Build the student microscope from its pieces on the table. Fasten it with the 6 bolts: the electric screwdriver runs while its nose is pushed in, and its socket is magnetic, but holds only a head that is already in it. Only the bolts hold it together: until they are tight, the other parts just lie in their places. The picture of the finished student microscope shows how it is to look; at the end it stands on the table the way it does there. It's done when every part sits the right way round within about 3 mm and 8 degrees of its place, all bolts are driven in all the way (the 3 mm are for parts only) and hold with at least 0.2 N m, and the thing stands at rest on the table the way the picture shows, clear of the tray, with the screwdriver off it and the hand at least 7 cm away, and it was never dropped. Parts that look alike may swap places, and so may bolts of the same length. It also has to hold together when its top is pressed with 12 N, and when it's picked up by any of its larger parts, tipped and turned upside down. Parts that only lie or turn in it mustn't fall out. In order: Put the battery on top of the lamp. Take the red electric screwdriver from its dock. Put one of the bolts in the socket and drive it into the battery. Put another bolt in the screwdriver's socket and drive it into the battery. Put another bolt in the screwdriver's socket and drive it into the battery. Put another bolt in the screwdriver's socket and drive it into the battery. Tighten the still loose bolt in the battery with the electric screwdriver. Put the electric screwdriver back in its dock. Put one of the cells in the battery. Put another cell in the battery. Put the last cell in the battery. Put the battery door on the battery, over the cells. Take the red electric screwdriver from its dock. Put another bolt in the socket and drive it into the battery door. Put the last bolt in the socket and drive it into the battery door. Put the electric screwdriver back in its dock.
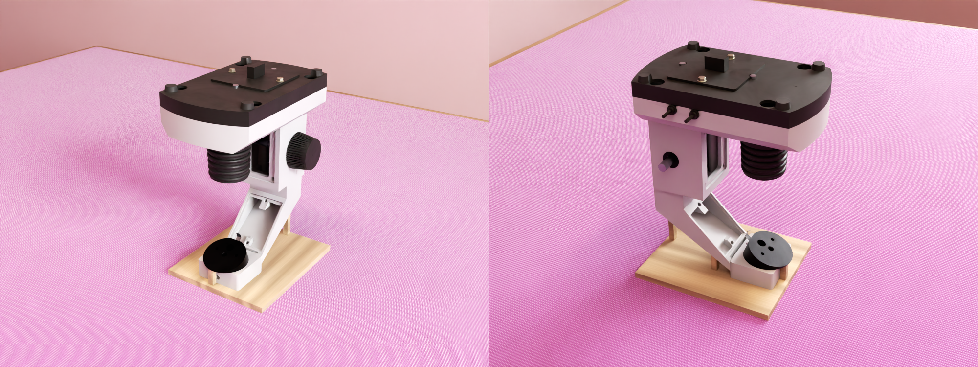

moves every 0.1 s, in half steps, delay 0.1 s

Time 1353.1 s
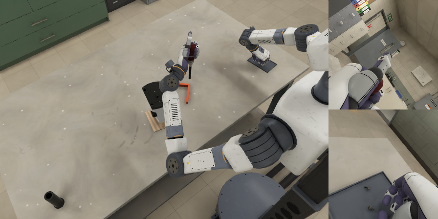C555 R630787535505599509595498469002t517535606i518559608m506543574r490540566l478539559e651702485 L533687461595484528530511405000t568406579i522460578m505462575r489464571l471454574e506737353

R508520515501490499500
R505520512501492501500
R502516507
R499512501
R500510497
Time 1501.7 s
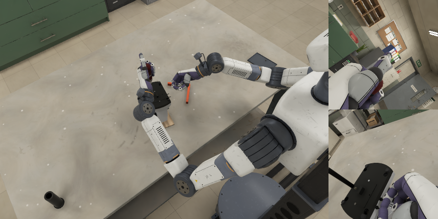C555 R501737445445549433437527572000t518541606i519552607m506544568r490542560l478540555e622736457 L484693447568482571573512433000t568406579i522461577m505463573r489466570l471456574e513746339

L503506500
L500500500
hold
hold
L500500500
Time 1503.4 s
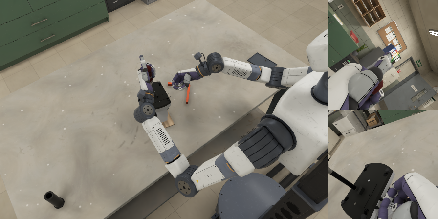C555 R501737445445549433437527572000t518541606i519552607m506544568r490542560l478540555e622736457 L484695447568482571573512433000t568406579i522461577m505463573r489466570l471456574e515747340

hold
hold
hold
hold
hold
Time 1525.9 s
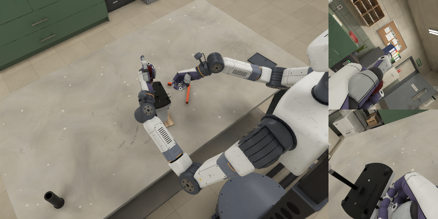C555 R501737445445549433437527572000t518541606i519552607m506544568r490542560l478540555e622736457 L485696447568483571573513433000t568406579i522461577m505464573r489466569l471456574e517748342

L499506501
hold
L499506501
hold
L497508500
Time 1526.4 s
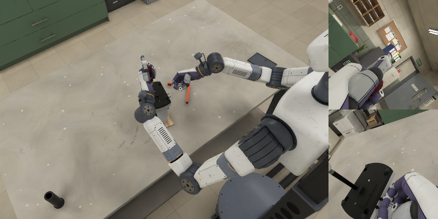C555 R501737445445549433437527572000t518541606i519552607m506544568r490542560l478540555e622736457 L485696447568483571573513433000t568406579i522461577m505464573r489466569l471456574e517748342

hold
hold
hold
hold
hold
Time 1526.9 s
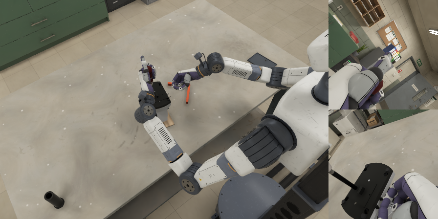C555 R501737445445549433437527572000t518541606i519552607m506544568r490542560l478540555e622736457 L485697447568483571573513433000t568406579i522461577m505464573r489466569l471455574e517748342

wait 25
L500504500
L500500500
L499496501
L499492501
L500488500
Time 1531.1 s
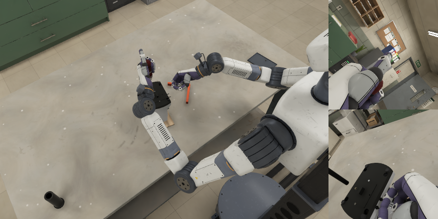C555 R501737445445549433437527572000t518541606i519552607m506544568r490542560l478540555e622736457 L485687447568482571573512433000t568406579i522461577m505464573r489466569l471456574e513745343

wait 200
R503500500503498500500t500504498i501496498r500500501l501500500 L504496501499502501500
R509502505510492498500t501511493i502490494 L514484505499510501500
R522506514517486496500t503518488i504484489m500500499r500500499l500501499 L532474513500518500500
R546512533524480495500t503520486i504482487m500500497r500501497l500501498 L561474522500524500500
R569518549527480494500t502518488i503484489 L587484532500528500500
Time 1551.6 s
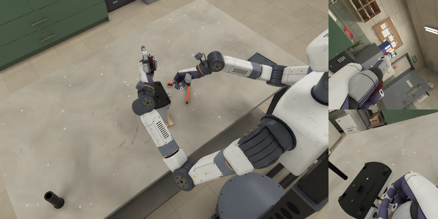C555 R505739447451557434431522569000t518542606i519551607m506544567r490542559l478541554e625734461 L490684449574482564567512426000t568406579i522461577m505464573r489466569l471456574e511744345

R585518561525480496500t503519486i504483487m500500497r500501497l500501498 L608492538500528503500
R590520562521482495500t503518488i504484489m500500497l500501498 L614500541500528503500
R588524566518484495500t503520486i504482487r500501498l500501498 L615508536499526501500
R587528568517486496500t503519486i504483487 L612512531500526500500
R587528568517486496500t502513491i503489492m500500502r500499502l501499501 L609514528500528500500
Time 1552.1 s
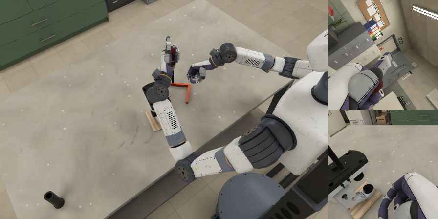C555 R526745463463570439423513562000t518542607i519551608m507544563r490543556l478542551e643731469 L517685457587482546548512413000t568406579i522461577m505464573r489466569l471456574e516746353

R591528566515488498500t500502497i500499498m500499504r500498504l501498505e583480521 L599510527501530501500
R591526566514488496500t500496499i500505500m500500507r500498506 L573506523500528503500
R591528566514488496500t499495500m500500506 L543504515499524501500
R588528563514488496500m500500504l500500502 L517504508
R588530563514490496500i499502500m500500502r500500502 L504500501m500499494
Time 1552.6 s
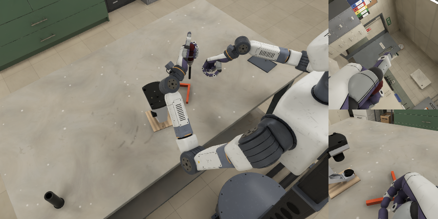C555 R548752478470578445417508555000t517538606i519556608m507544570r490541562l479540556e663726472 L533687461594482527530513405000t568406579i522461577m505464573r489466569l471456574e519746361

R588528563513490498500t500499500m500500504r500500502l500500502 L499498499501500501500
R590528565513490498500t500499500m500500502r500500502 L500498497
R591528566511490497500i500501500m500500502r500500502l500500502
R591528569514490496500m500500501
R590528568513490498500r500499502l500499501
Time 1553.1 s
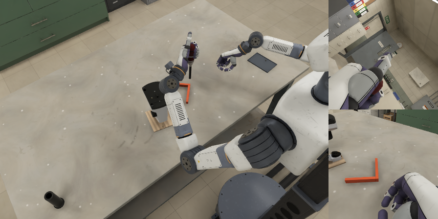C555 R570759494476584452413504549000t517537606i518557608m507543573r490541565l479540559e677722472 L533687461595482527530513405000t568406579i522461577m505464573r489466569l471456574e520746361

R590528565513490498500l500499501
R590528565511490497500
R591530566512490495500t501499500i500501500
R588528566514488496500
R587528565514488496500t500499500
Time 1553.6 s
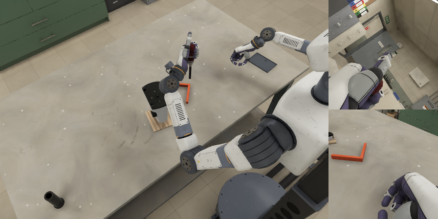C555 R592766510482589459409501542000t518536606i519558608m507543574r490540566l479539560e686719470 L533687461595482527530513405000t568406579i522461577m505464573r489466569l471456574e520746361

R588528563514488496500
R591530563514490496500t500499500e516486501
R591530566515490498500t500499500
R593532567517488496500
R588532563517486496500
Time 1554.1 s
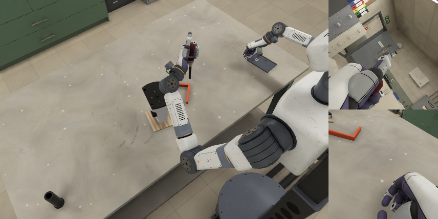C555 R614773526488594469406499533001t518535606i519559608m507544574r490540566l479539560e689716470 L533687461595482527530513405000t568406579i522461577m505464573r489466569l471456574e520746361

R584532562517486496500
R584534562518486495500
R587536562521484495500
R581538557524482495500
R569538549521482495500
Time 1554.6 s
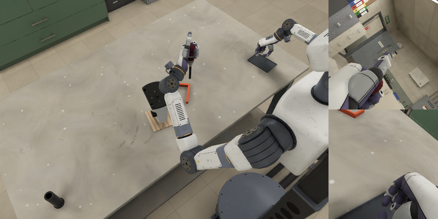C555 R635782542494598483402497521001t518535606i519559608m507544574r490540566l479539560e684716473 L533687461595482527530513405000t568406579i522461577m505464573r489466569l471456574e520746361

R550536534515488495500
R529528521510492498500
R515516511
hold
hold
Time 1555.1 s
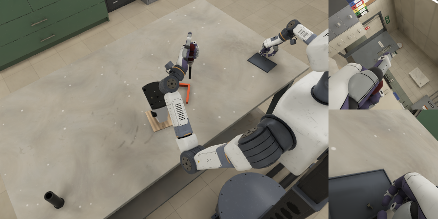C555 R642787547496599490401497514001t518535606i519559608m507544574r490540566l479539560e677716476 L533687461595482527530513405000t568406579i522461577m505464573r489466569l471456574e520746361

hold
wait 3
R501500499
hold
hold
hold
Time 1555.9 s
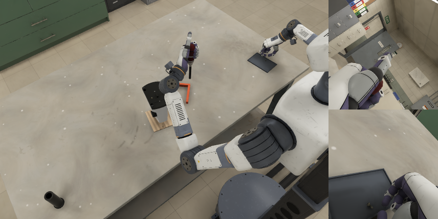C555 R642787547496599490401498514001t518535606i519559608m507544574r490540566l479539560e677716475 L533687461595482527530513405000t568406579i522461577m505464573r489466569l471456574e520746361

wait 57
R498504496501502499500
R495512488501508499500
R493518481500512500500
R495520482500512500500
R496518486
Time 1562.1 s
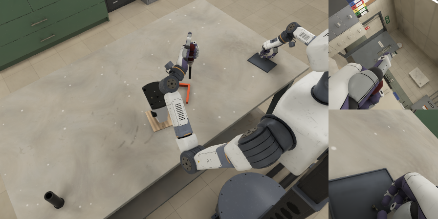C555 R641790544496599490402498520001t518535606i519559608m507544574r490540566l479539560e683719472 L533687461595482527530513405000t568406579i522461577m505464573r489466569l471456574e520746361

R498516493
R498512496
R497508500
R494506500
R490506502
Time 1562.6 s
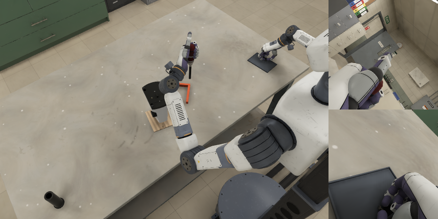C555 R641792543496600491402498521001t518535606i519559608m507544574r490540566l479539560e682720471 L533686461595482527530513405000t568406579i522461577m505464573r489466569l471456574e520746361

R487506502
R487504502
R492502500
R496498499
R499496499t499499501
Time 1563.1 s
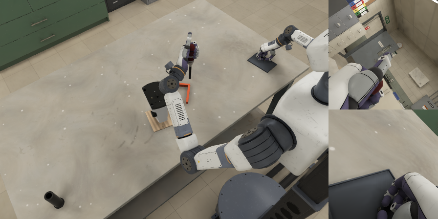C555 R638792544497600491402499521001t518535606i519558608m507544574r490540566l479539560e681720471 L533687461595482527530513405000t568406579i522461577m505464573r489466569l471456574e520746361

hold
hold
hold
Rt501500499
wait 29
R500500500500502500500
R503498500499508501500e515494498
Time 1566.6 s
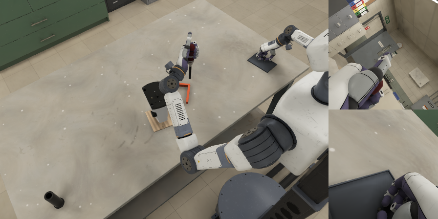C555 R638792544496600491402498521002t518535606i519558608m507544574r490540566l479539560e682720471 L533687461595482527530513405000t568406579i522461577m505464573r489466569l471456574e520746361

R506498497499514501500
R508500497500518500500
R506502497500516500500
R501504499
R500508500
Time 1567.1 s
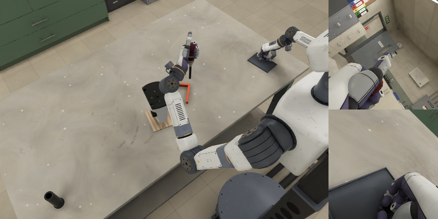C555 R639792543495599491405498532002t518535606i519558608m507544574r490540566l479539560e687719469 L533686461595482527530513405000t568406579i522461577m505464573r489466569l471456574e519746361

hold
R501504499t500500501
hold
Ri499501501
Rt499500501
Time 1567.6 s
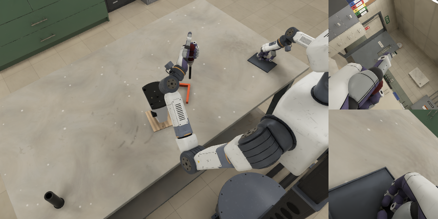C555 R639792543495599491405498532001t518535606i518559608m507544574r490540566l479539560e687720469 L533687461595482527530513405000t568406579i522461577m505464573r489466569l471456574e519746361

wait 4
Rt500501501i500499500
Rt500501499i500498499r500500499
Rt501504498i501496498m500500497r500500497l501500498
Ri501496498
Rm500500497r500500497l501500497
Rt500502500i500498500m500500497r500500497l501500497
Rm500500497r500500497
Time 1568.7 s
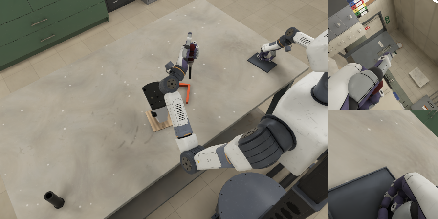C555 R639793543495599491405498532000t519539604i519554606m507544570r490540563l479539557e687720469 L533687461595482527530513405000t568406579i522461577m505464573r489466569l471456574e519746361

Rt499502500i500498500m500500497r500500497l500500498
R501504501m500500497r500500497l500500498
Rt500503499i501498499m500500497l500500498
Rm500500497r500501497l500501498
Ri500497499m500500497l500501498
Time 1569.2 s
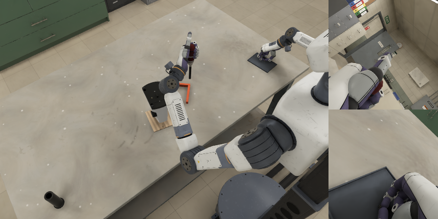C555 R639793543495599491405498532000t518540605i520554606m507544565r490540559l479539553e687720469 L533686461595482527530513405000t568406579i522461577m505464573r489466569l471456574e519746361

Rm500501498
Rr499501499l500501499
Rm500501499
R501502499r500501499l500501499
R501500499r500502499l500501499
R500496500
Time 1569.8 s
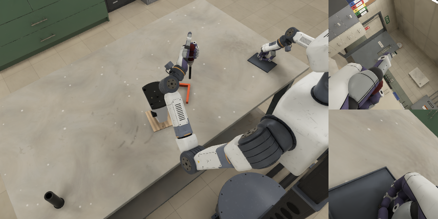C555 R639793543495599491405498532000t518540605i519553606m507545563r490542556l478541551e687720469 L533687461595482527530513405000t568406579i522461577m505464573r489466569l471456574e519746361

R500492500
R500492500t500502499m500500501r500500501l500500501
R500494500t500503499
hold
Rr500501499
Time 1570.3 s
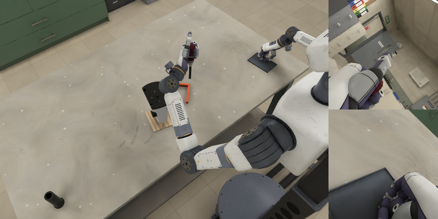C555 R639791543495599491405498532000t518540605i519553607m507545563r490542557l478542552e688719469 L533687461595482527530513405000t568406579i522461577m505464573r489466569l471456574e519746361

Rl500500499
Rm500500499
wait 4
R500496500
R500490500t500502499m500500501r500499501l501500501
R501480499t500502500i500498499m500500502
R501474499t500501500m500500503r500499502l501499502
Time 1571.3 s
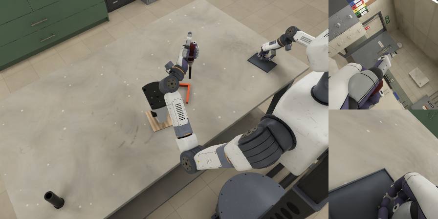C555 R639790543495599491405498532000t518540605i519553607m507545563r490543556l478542551e688719469 L533687461595482527530513405000t568406579i522461577m505464573r489466569l471456574e519746361

R501478499
Rm500499502r500499502l500499502
R500496500
Rm499500502
Rr500500501
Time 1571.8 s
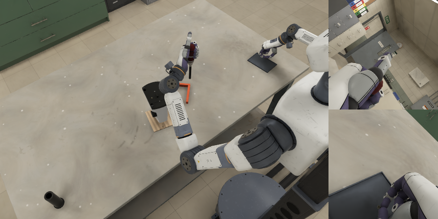C555 R639787543495599491405498532000t518540606i519553607m507544566r490541559l478540554e690717469 L533687461595482527530513405000t568406579i522461577m505464573r489466569l471456574e519746361

R500500500i500498499l501500501
Rm500500501
hold
hold
hold
hold
hold
Rr500500501
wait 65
R497488497494502503500
R493476493488502508500
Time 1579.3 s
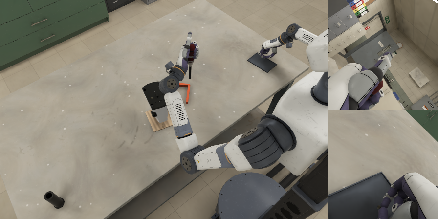C555 R639786543495599490405498532000t518540606i519553607m506544568r490542561l479540555e690717469 L533687461595482527530513405000t568406579i522461577m505464573r489466569l471456574e519746361

R481466488479504514500
R466466481473504518500
R453468471469506523500
R444468460467506524500
R434470451467506524500
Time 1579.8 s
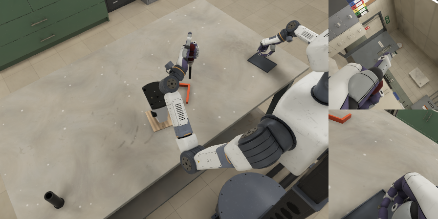C555 R630778537479593470408491537000t518540606i519553607m506544568r490542561l479540555e687718470 L533687461595482527530513405000t568406579i522461577m505464573r489466569l471456574e519746361

R426470447467506522500
R421468442467506522500
R420468439470504521500e499516489
R418470439471504523500
R415472439471504520500
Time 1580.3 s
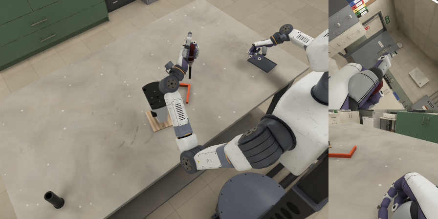C555 R610770522462577449411485544000t518540606i519553607m506544568r490542561l479540555e687722467 L533687461595482527530513405000t568406579i522461577m505464573r489466569l471456574e520746361

R410476438473506518500
R409478437474506517500
R409478434474504520500e486530482
R410476432474504520500
R412478434475504518500
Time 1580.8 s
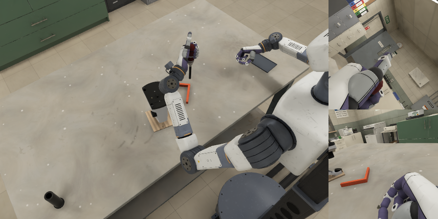C555 R588764507449557436416482551000t518540606i519553607m506544568r490542561l479540555e683729464 L533687461595482527530513405000t568406579i522461577m505464573r489466569l471456574e519746361

R409478431475504518500
R410480435477504517500
R410478435475504518500e465534479
R409480437475506518500
R409482434474506517500
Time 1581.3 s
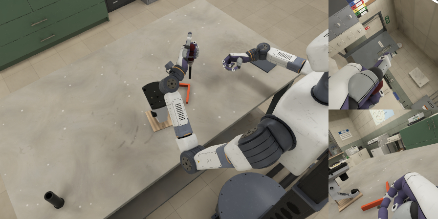C555 R566758491440535428420481557000t518540606i519553607m506544568r490542561l479540555e675738459 L533686461595482527530513405000t568406579i522461577m505464573r489466569l471456574e519746361

R409484431474504517500
R410484432474504517500
R410482432474506520500e441540461
R412480434473506521500
R413478435470506521500
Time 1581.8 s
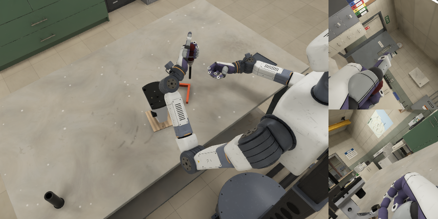C555 R544752475434510426426483564000t518540606i519553607m506544568r490542561l479540555e661747450 L533687461595482527530513405000t568406579i522461577m505464573r489466569l471456574e519746361

R412480437468506520500
R418480442467506522500
R425484446469506523500e426528436
R437486454469506523500
R443488459469506523500
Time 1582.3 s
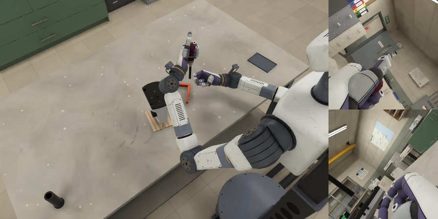C555 R525747462432478430431487572000t518540606i519553607m506544568r490542561l479540555e643755436 L533687461595482527530513405000t568406579i522461577m505464573r489466569l471456574e519746361

R454486467474504517500
R466486475482504511500
R482490487492502506500
hold
hold
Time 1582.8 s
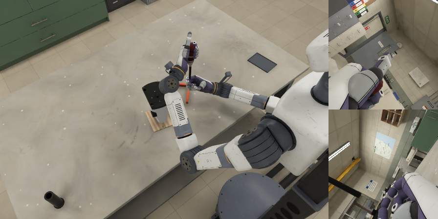C555 R517744457433462436434491575000t518540606i519553607m506544568r490542561l479540555e634756427 L533687461595482527530513405000t568406579i522461577m505464573r489466569l471456574e519746361

hold
hold
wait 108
R500498500
R499488501500498500500
R500474503503496500500
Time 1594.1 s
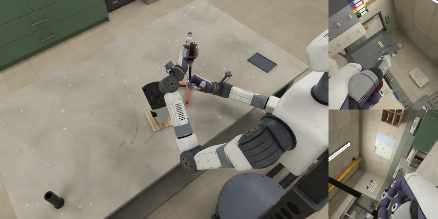C555 R517743457433462436434491574000t518540606i519553607m506544568r490542561l479540555e634756427 L533687461595482527530513405000t568406579i522461577m505464573r489466569l471456574e519746361

R500466503504496501500
R500464503504496501500
R500470500503496500500
R500478500
R500488500
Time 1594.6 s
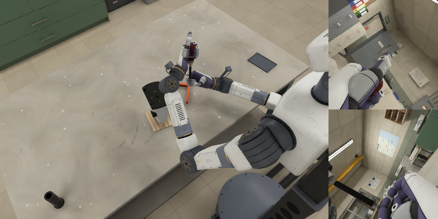C555 R518736457435464433431489572000t518540606i519553607m506544568r490542561l479540555e636755431 L533687461595482527530513405000t568406579i522461577m505464573r489466569l471456574e519746361

R500494500
hold
hold
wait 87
R500498500500500503500
R500496500499498507500
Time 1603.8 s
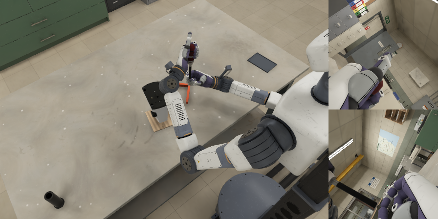C555 R518735457435464433432488572000t518540606i519553607m506544568r490542561l479540555e636755431 L533687461595482527530513405000t568406579i522461577m505464573r489466569l471456574e519746361

R500496500498496509500
R500494500498496509500
hold
R499496499500498503500
R497498497
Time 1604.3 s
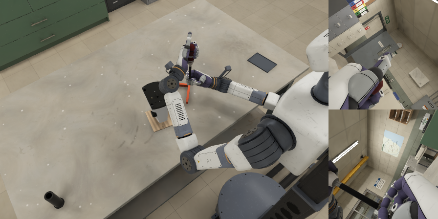C555 R518734457439460432431486571000t518540606i519553607m506544568r490542561l479540555e633755431 L533687461595482527530513405000t568406579i522461577m505464573r489466569l471456574e519746361

R496498499
R497498497501500499500e505496510
R499498499503500494500
R501498499504500493500
R503498500502500491500
